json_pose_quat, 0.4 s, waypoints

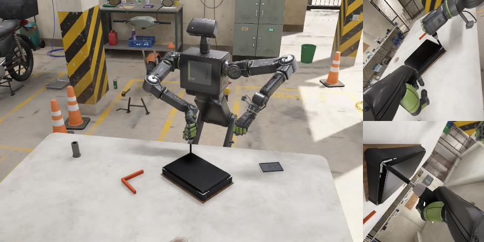R 564 118 183, 96 -26 -11, 25 96 -8, 0, tips 35 62 103, 20 36 69, 5 34 70, -9 31 65, -22 31 61. L 383 382 163, 0 0 -100, -87 50 0, 2, tips 17 -34 106, 18 -60 108, 6 -44 74, -10 -40 66, -21 -39 59. Base. Camera 2011 857 1147, -78 -40 -47, -45 89 -1
{"right": {"position": [0.564, 0.118, 0.183], "rotation": [0.656, 0.068, 0.743, -0.115], "gripper": 0.000, "thumb": [0.035, 0.062, 0.103], "index": [0.020, 0.036, 0.069], "middle": [0.005, 0.034, 0.070], "ring": [-0.009, 0.031, 0.065], "little": [-0.022, 0.031, 0.061]}, "left": {"position": [0.383, 0.382, 0.163], "rotation": [0.002, -0.499, 0.866, 0.002], "gripper": 0.002, "thumb": [0.017, -0.034, 0.106], "index": [0.018, -0.060, 0.108], "middle": [0.006, -0.044, 0.074], "ring": [-0.010, -0.040, 0.066], "little": [-0.021, -0.039, 0.059]}, "base": [0.000, 0.000, 0.000]}

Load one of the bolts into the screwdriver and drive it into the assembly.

{"right": {"position": [0.561, 0.120, 0.183], "rotation": [0.659, 0.068, 0.740, -0.116], "thumb": [0.035, 0.065, 0.102], "index": [0.020, 0.045, 0.059], "middle": [0.005, 0.046, 0.058], "ring": [-0.009, 0.042, 0.049], "little": [-0.020, 0.040, 0.050]}, "left": {"index": [0.018, -0.059, 0.108]}}
